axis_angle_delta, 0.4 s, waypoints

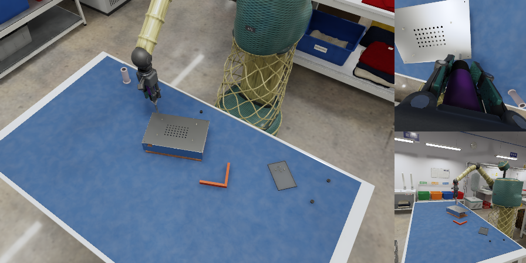R 849 -174 1029, -5 6 -100, 0 -100 -6, 35. Base. Camera 1575 585 2132, -49 -33 -81, -56 83 -1

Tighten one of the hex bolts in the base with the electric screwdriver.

position: 0.7 1.7 -1.2; rotation: 0.96 -0.25 -0.14 1.0; gripper: 2.5
base: 0.0 0.0 0.0
